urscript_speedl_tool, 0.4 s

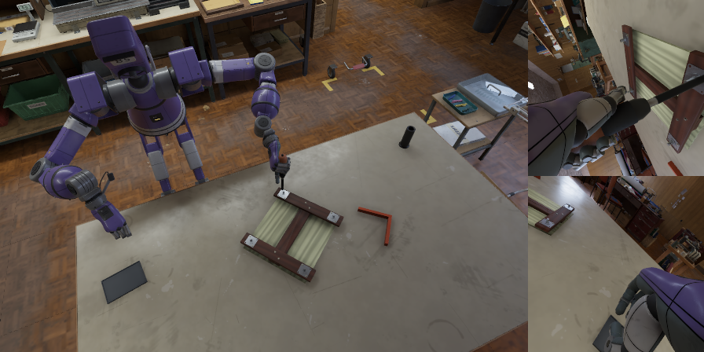R -534 947 507, -1 100 -1, 67 0 -74, 5, tips 17 33 106, 18 62 107, 7 44 75, -10 40 66. L 71 934 736, 87 34 -37, 42 -9 90, 0, tips 65 -96 79, 21 -30 70, 5 -26 63, -11 -25 56. Base. Camera 1119, -4 79 61, 100 5 0

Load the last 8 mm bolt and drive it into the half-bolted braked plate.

speedl(in_tool([0.000, 0.000, 0.000, 0.00, 0.00, 0.00]), a=5) # right
rq_move(242) # right
set_thumb([0.000, 0.000, 0.000]) # right
set_index([0.000, 0.000, 0.000]) # right
set_middle([0.000, 0.000, 0.000]) # right
set_ring([0.000, 0.000, 0.000]) # right
speedl(in_tool([0.002, 0.003, -0.002, 0.00, 0.00, 0.00]), a=5) # left
rq_move(255) # left
set_thumb([0.000, 0.000, 0.000]) # left
set_index([0.000, 0.000, 0.000]) # left
set_middle([0.000, 0.000, 0.000]) # left
set_ring([0.000, 0.000, 0.000]) # left
set_base([0.000, 0.000, 0.000])
